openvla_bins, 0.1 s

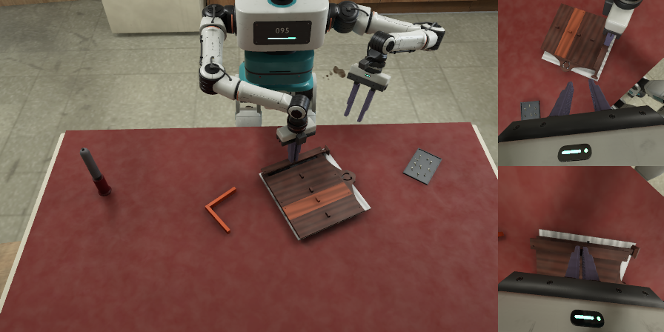R 163 -31 1496, 1 61 79, 91 -34 24, 7. L 368 -178 1426, -22 83 51, -82 -44 36, 39. Base. Camera 1235, -2 -61 -79

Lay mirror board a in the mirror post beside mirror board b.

128 130 130 128 128 128 0 128 128 128 128 128 128 78 128 128 128
